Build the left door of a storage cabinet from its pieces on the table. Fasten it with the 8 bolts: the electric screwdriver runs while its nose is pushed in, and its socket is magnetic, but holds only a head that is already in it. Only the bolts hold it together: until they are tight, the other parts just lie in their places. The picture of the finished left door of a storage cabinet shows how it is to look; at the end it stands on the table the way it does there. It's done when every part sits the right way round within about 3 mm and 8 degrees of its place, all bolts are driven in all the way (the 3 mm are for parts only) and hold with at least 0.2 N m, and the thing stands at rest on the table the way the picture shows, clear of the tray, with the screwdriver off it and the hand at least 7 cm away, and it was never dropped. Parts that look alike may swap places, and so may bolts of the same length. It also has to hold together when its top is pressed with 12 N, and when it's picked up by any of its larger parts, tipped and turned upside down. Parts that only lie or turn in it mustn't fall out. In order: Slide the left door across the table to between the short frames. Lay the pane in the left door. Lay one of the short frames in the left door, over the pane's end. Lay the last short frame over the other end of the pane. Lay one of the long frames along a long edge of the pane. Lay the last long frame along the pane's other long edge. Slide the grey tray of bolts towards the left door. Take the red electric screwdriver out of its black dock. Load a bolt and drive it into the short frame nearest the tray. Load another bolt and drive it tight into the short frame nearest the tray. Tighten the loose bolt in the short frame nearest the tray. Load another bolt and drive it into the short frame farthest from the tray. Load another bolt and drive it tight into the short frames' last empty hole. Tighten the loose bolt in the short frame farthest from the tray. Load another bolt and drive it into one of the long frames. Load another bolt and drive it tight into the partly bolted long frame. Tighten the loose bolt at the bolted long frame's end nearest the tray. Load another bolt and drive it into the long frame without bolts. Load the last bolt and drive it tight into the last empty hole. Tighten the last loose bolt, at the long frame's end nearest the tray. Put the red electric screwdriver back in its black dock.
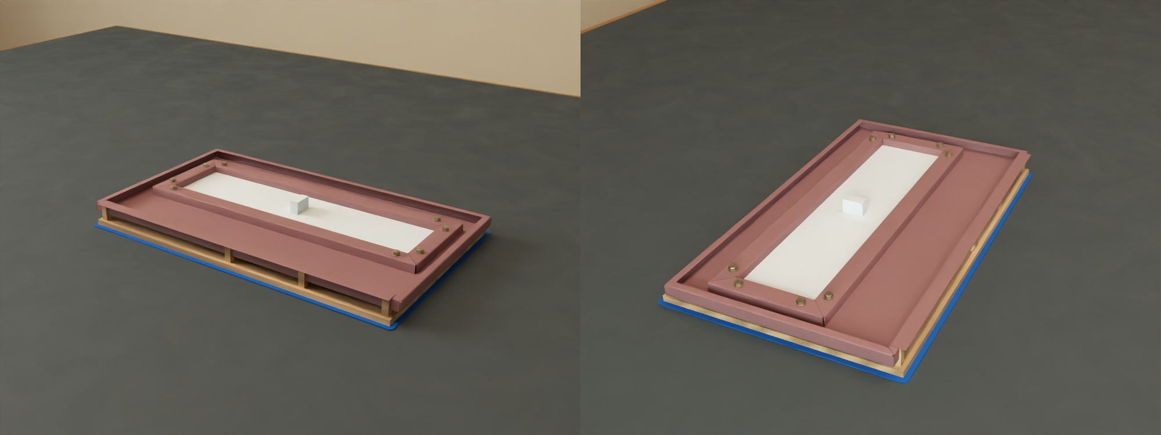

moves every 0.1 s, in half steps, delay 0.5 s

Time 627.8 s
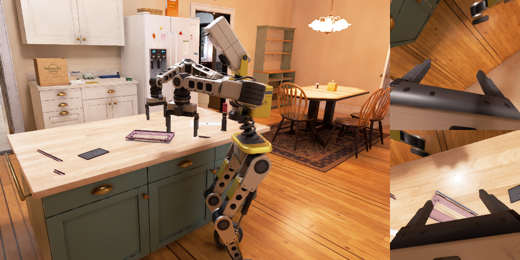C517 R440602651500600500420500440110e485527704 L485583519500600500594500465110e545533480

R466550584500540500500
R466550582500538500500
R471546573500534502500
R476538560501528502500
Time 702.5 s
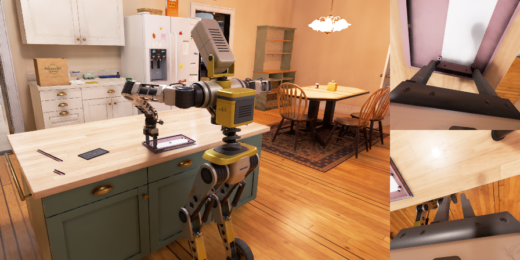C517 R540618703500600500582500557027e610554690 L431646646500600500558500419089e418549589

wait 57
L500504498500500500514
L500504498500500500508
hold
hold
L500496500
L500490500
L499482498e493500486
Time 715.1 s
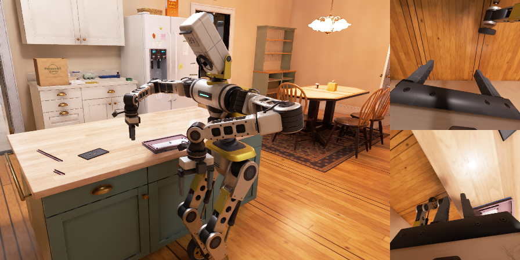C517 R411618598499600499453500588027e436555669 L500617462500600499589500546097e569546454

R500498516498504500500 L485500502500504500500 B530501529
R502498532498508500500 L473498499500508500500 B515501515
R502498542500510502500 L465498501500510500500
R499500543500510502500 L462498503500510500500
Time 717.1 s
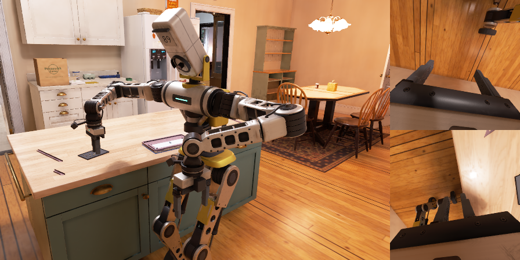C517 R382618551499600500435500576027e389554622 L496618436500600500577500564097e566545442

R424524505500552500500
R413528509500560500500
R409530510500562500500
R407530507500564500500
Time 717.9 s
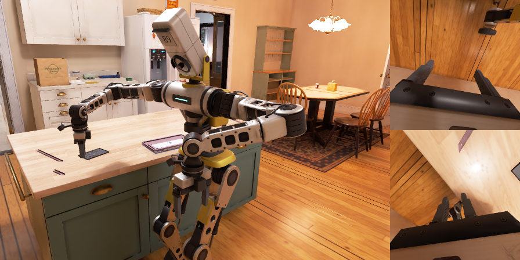C517 R362625553500600500478500598030e388556619 L496618436500600500577500564097e566545442

R445520506500538502500
R464510503500524500500
R481504501500514500500
hold
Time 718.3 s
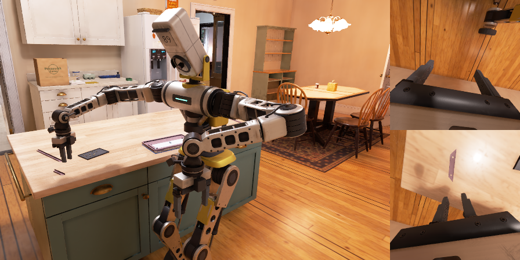C517 R341631554501600500526500596030e385560611 L496618436500600500577500564097e566545442

hold
hold
hold
hold
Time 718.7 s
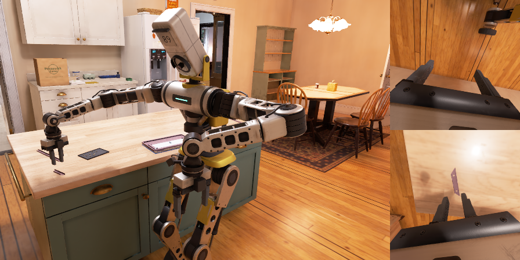C517 R331635556501600500550500586030e383563603 L496618436500600500577500564097e566545442

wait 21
R498504501
R497514503
R494530507502502500500
R493548511502504500500
R493556513500504500500
R493548511
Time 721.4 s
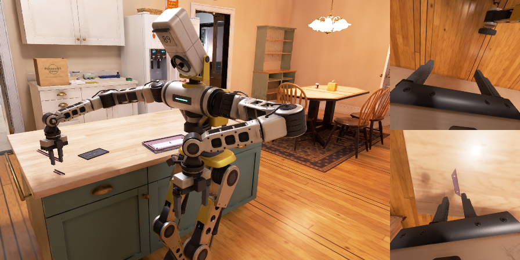C517 R330635556501600500551500586030e383563602 L496618436500600500577500564097e566545442

R495534505
R498520501
R498510500
hold
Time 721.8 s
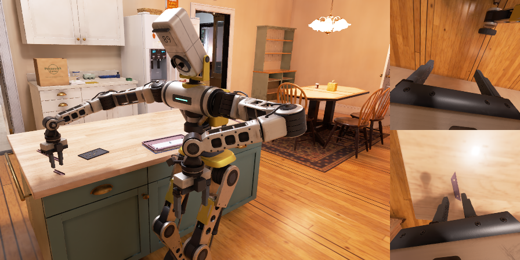C517 R329641557501600501552499585030e383566600 L496618436500600500577500564097e566545442

hold
R500500500500500500470
hold
hold
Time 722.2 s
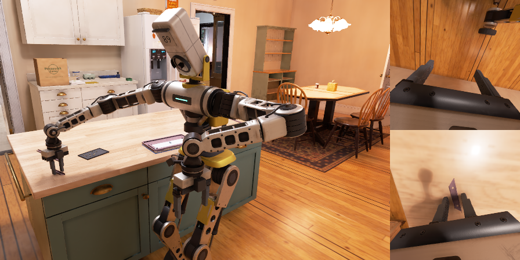C517 R328649559501600500553499585030e384570597 L496618436500600500577500564097e566545442

hold
hold
hold
hold
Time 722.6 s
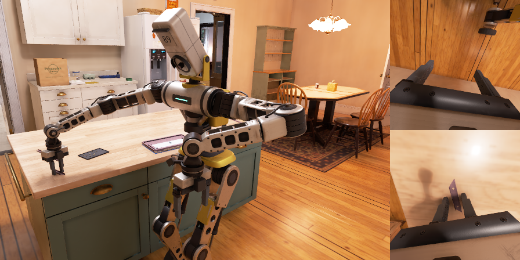C517 R328650559500600500553500585022e384570596 L496618436500600500577500564097e566545442

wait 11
R500494500
R500484500
R500466500
R500448500
R507434498e495464526
R514426495
R524422494
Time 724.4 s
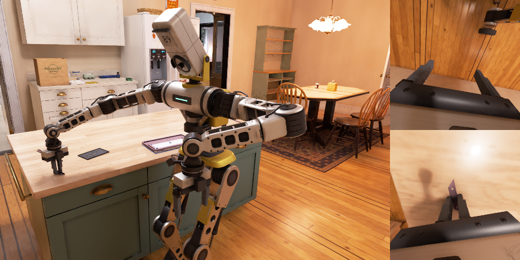C517 R328649559501600500553499585014e384570597 L496618436500600500577500564097e566545442

R535422491
R549422488
R557422486
R559422486
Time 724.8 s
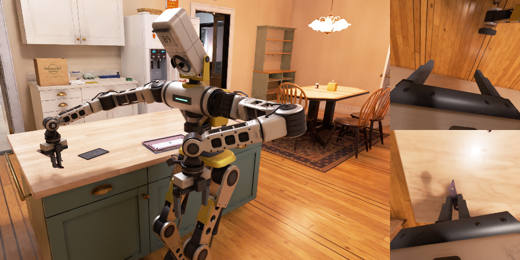C517 R328639558500600500553500585014e383564601 L496618436500600500577500564097e566545442

R557422486
R557422486
R557422486
R553428485
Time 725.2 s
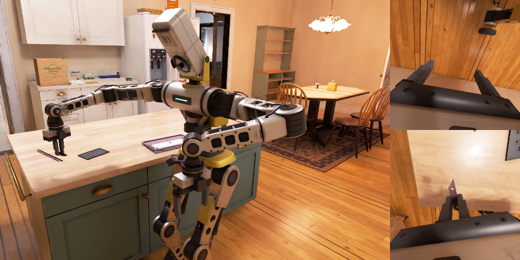C517 R336621556500600500553500585014e384557610 L496618436500600500577500564097e566545442

R547438485
R536454489
R524470494
R513486497
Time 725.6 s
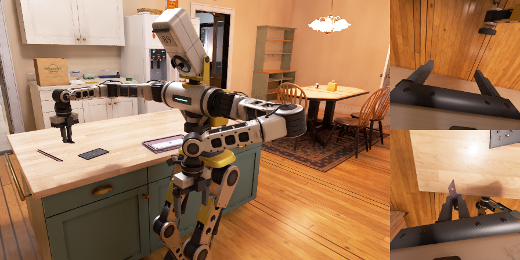C517 R349604553500600500553500585014e386552615 L496618436500600500577500564097e566545442

hold
hold
hold
hold
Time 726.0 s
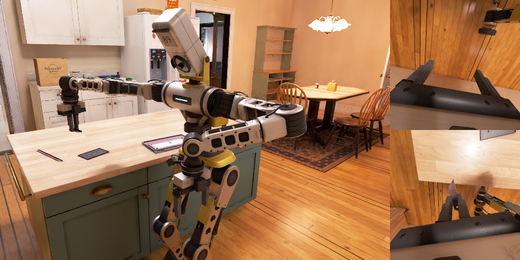C517 R359590551500600500553500585014e386550616 L496618436500600500577500564097e566545442

hold
B497500498
R499500504500502500500 L496500501500502500500 B487500493
R499500518500504500500 L487498503500504500500 B473500484
R502498533500506502500 L478496505500506500500 B459501476
R501498535500506502500 L474498506500506502500 B449502471
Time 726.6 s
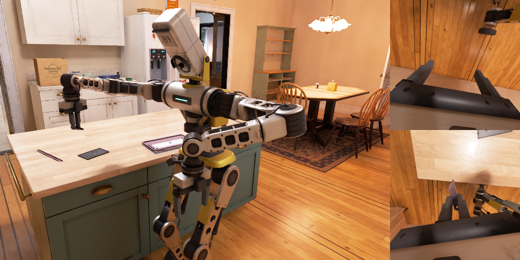C517 R361588550501600500553499585014e386549616 L496618436500600500577500564097e566545442

R501498527500506500500 L478500505500504502500 B446502469
R502498517 L487500503500504500500 B450501471
R499500504 L496500501500502500500 B459501476
R497502487500498500500 L507502496500498500500 B472500483
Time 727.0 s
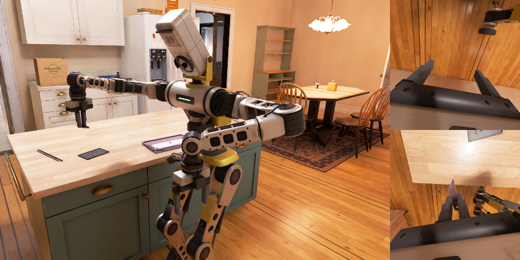C517 R366589563501600501558499582014e392549624 L496618442500600500580500560097e566545444

R497500470500494500500 L519502490500494500500 B488500492
R494502466502494499500 L523502491500494500500 B499500496
R494502474502496499500 L517502492500496500500 B503500492
R501500496500500500500 L503500497 B501500485
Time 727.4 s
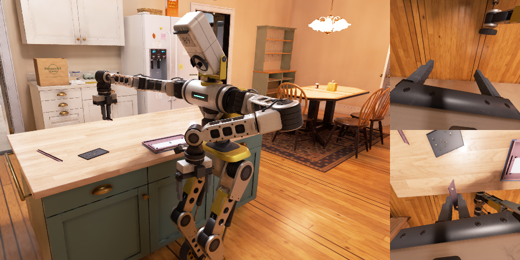C517 R385588596500600500567500574014e418549653 L499618460500600500587500549097e567544452

R503498519498504501500 L488498505500502500500 B500500477
R503500528 L480500507500506500500 B499500471
R503502528500506500500 L476500506500506498500 B499500464
R507500529 L477500509500506500500 B500500458
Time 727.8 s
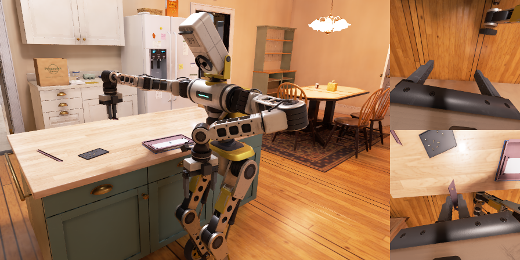C517 R389589597501600501567499574014e424549658 L503618462500600500587501550097e573545457

R509500529500506500500 L479500511500506500500 B500500452
R508500525500506498500 L479500509500506500500 B500500447
R509500523500506498500 L479500509500506500500 B500500442
R509500523500504500500 L481500510 B500500438
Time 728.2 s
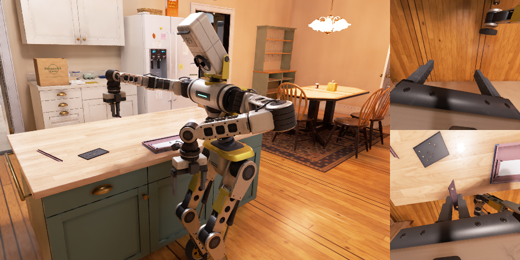C517 R391588611500600500574500568014e431549666 L491618465500600500591500541097e563544454

R509500521500504500500 L485500511500504500500 B500500433
R510500519500504500500 L487498511500504502500 B500500429
R511500515500504500500 L487500509500504502500 B500500426
R511500513500504500500 L489500510500504500500 B500500423
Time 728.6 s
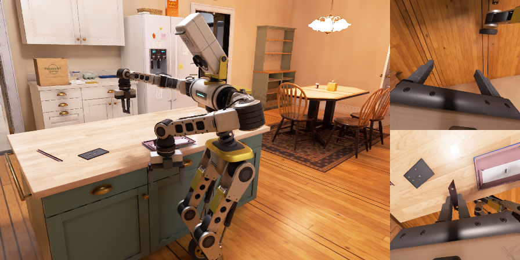C517 R400588638501600500586499551014e448549683 L470618475500600500597500522097e538543450

R510500511 L492500508 B500500421
R508500508500502500500 L494500507500502500500 B500500419
R507500506 L496500507 B500500418
R505500505500502500500 L497500505500502500500 B500500417
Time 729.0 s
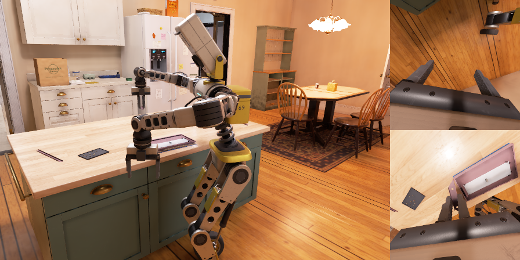C517 R418588668501600500596499529014e475549700 L446618493499600500600501499097e507543452

R503500503 L499500504 B500500417
B500500418
B500500419
R498500500 L500500498 B500500421
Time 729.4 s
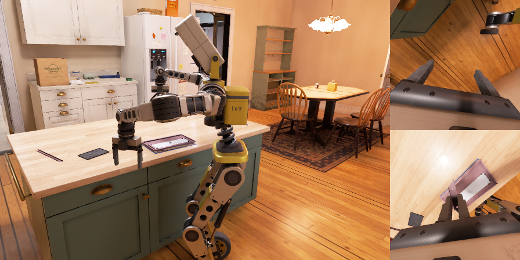C517 R445588694501600500600499503014e509549710 L426618518500600500596500472097e475543463

R496500499 L501500494 B500500423
R492500498500498498500 L500500492500498500500 B500500425
R488500497 L501498490 B500500429
R486500497500496500500 L501500490500496500500 B500500433
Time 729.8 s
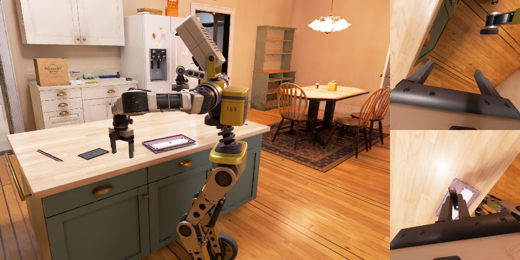C517 R477588713500600500597500477014e544549711 L414618547500600500585500448097e446543482

R484498498 L501500488 B500500437
R482498497500496500500 L500500485500496500500 B500500441
R482500499500496500500 L498500483e506496483 B500500447
R479500501502496500500 L499500481502496500500 B500500452
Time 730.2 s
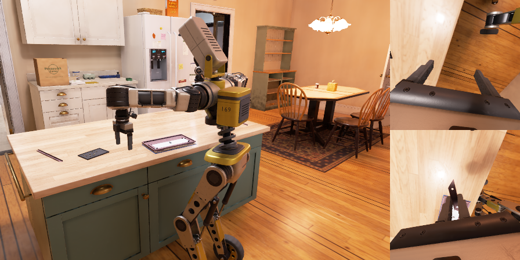C517 R509589721501600500589499455014e573549704 L409618575500600500571500430097e425543504

R475500500500496500500 L499500479502496500500 B500500458
R475500500500496500500 L495500478500494500500 B500500464
R473500501500494500500e481494512 L495500478500494500500 B500500471
R472500503500494500500 L495500478500494500500 B500500477
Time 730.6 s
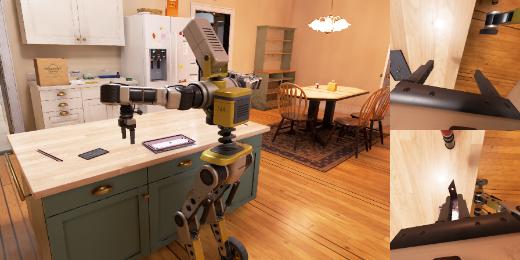C517 R532588723501600499581499441014e594549695 L410618595500600500559500419097e413543523

R472500503500494500500 L496502476500494500500 B500500484
R472502503500494500500 L494502476498494500500 B500500490
R470500503500494500500 L494500476500494500500
R473498501500494500500 L496500476500496500500
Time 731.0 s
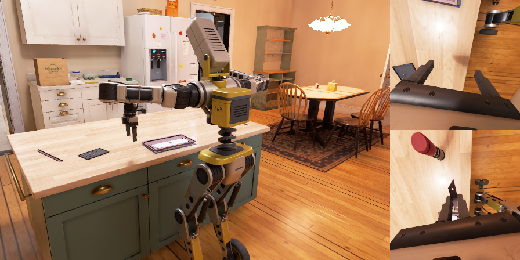C517 R545588722501600500575499434014e605549688 L411618605500600500552500415097e408543534

R479498501 L496500483500496500500
R487500501 L498500491
L499500496
R498500500 L500500498
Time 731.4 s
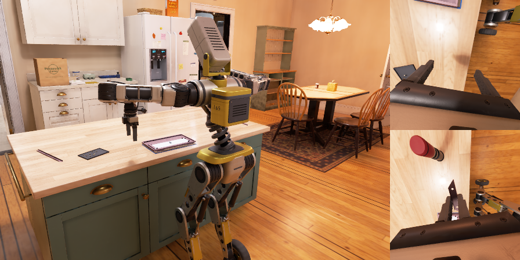C517 R545589722501600499576499435014e606549687 L411618605500600500552500415097e407543536

hold
R500500500500498500500
hold
hold
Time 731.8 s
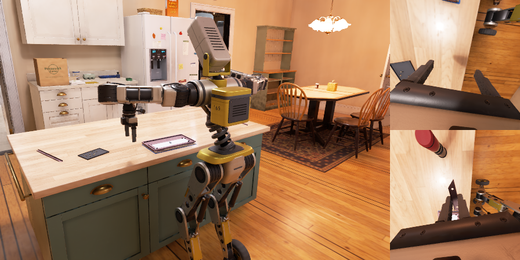C517 R540588722501600499577499436014e602549689 L411618602500600500554500416097e408544532

hold
hold
hold
hold
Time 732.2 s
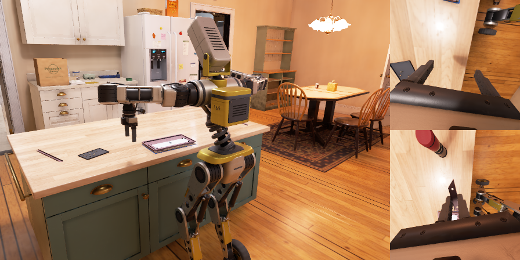C517 R540588722501600500578499437014e602549689 L411618602500600500554500416097e408544532

hold
R498500500 L500500500500500500506
R491500494497504503500 L505498505503494497500
R481502485494508509500 L510496511504486493500
R462506470485516517500 L520494520508474486500
R442508454477522525500 L529490532514462479500
R427510440469528531500 L535486540513452472500
R416512433462532534500 L540484545513444466500
R410508431459534533500 L543482548510442461500
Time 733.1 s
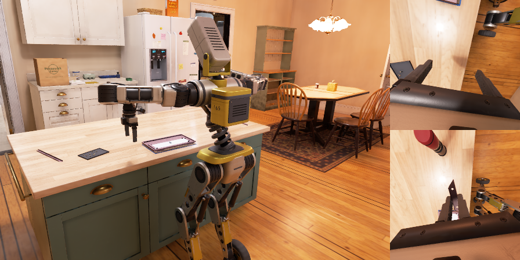C517 R539589721499600498576500435014e602549689 L411617602502600501557500418103e408544532

R411504430455532532500 L543482548507444458500
R413504430453530529500 L539480547505446456500
R417506431452530527500 L538478547501448455500
R415506431448528526500 L538478547498450452500e497498514
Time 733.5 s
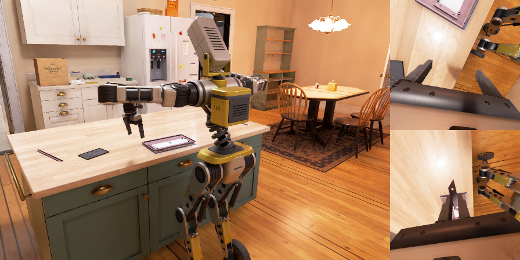C517 R526590710477596482563500422014e602551690 L418615610517598513579494439103e408545532

R414504432446524525500 L540478545496452450500
R414502434446520523500 L540478545495454449500
R416500435445518523500e468544504 L540478545491458446500
R417500435443516522500 L542478546488460443500
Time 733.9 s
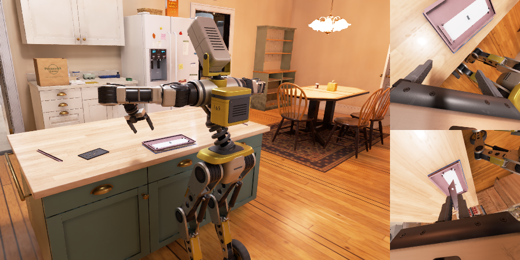C517 R506592695451577460544483412014e600556690 L428611620538588529592468476103e407546534

R421502438443514520500 L542478546486464443500
R430502445448510518500 L540478543484468442500
R440502452453506515500 L537476542482470440500
R458500464466502512500 L536476544481474437500
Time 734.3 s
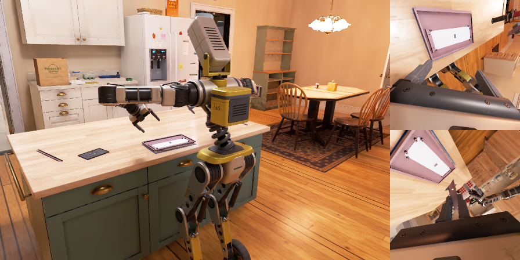C517 R487592680431547445535455418014e596564691 L436606630556571543575434510103e406546537

R474500479480502507500 L534476546481478437500
R487500493491502504500 L534476544479482437500
L535476542477486436500e500528539
L533478540478490441500
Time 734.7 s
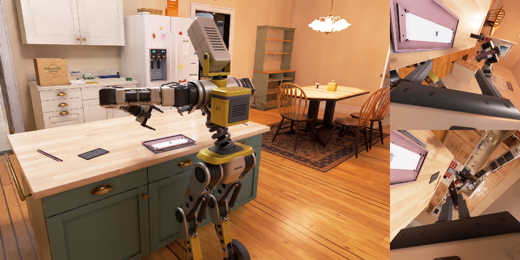C517 R471593667422512439537429439014e586577690 L446601640570548553533413535103e405550542

L529482532482494450500
L521486524487496464500
L513490516493498478500
L504496507497500489500
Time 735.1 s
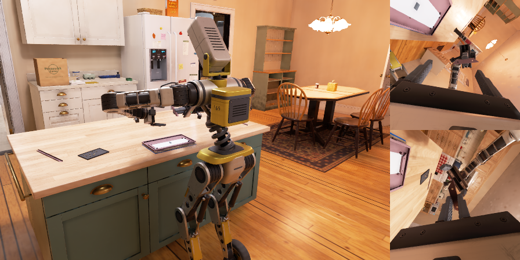C517 R466593663421500439540423449014e581585687 L453596650578521559483416552103e405557550

hold
hold
hold
hold
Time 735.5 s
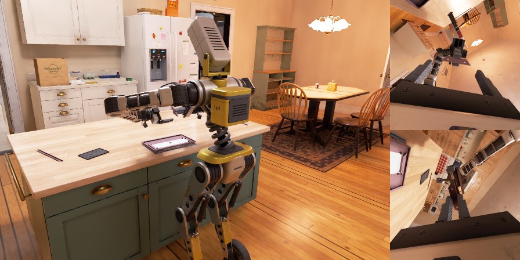C517 R466593663421500439540423449014e580585687 L459592657579502561455434560103e405563557

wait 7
L505500503
L512500509
L521500516500500502500
L529500522
L529500522
L524502519500502500500
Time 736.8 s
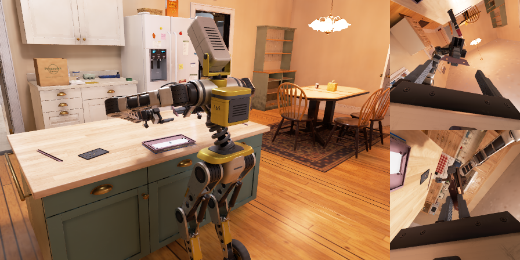C517 R466593663421500439540423449014e581585687 L459592657579500561453436561103e405564558

L515500512
L509500506
hold
L502500500
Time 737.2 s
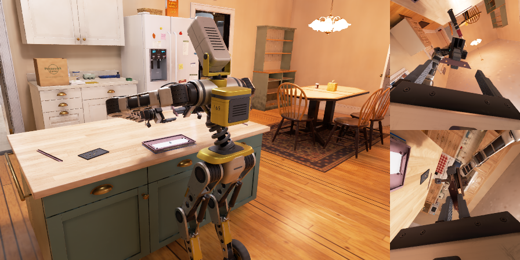C517 R466593663421500439540423449014e581585687 L463592660579501561454435561103e406565561

L500500500500500500481
hold
hold
hold
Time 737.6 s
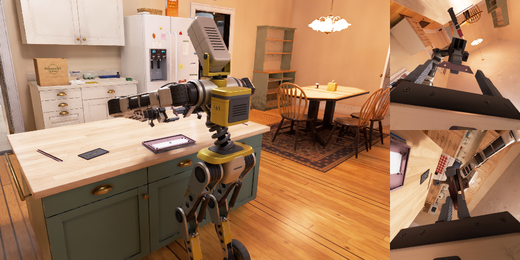C517 R466593663421500439540423449014e581585687 L467592663580501560455435561103e406566565

hold
hold
hold
hold
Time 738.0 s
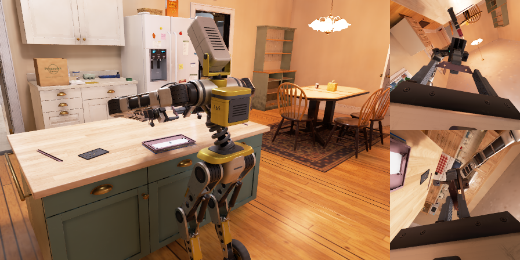C517 R466593663421500439540424449014e581585687 L467592663580500560454435561089e406566565

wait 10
R500498500500500500515
R500498500500500500513
L500500500
hold
hold
hold
R501502502
R508500508
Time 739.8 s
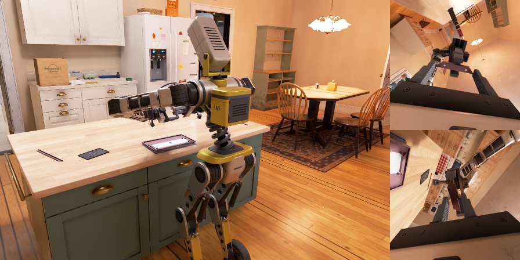C517 R466592663421500439540424449028e580585687 L467592663580501560454435561089e407566565

R510500509
Le505524489
Le511542482
Le513546483
R500500500 L500500500e515544483
Le516546486
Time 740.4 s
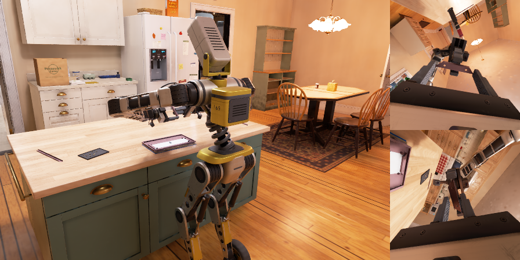C517 R467592664421500439539423449027e581585687 L467592663580501560454435561089e406566565

Le519546488
Le521546489
Le525546490
Le527548492
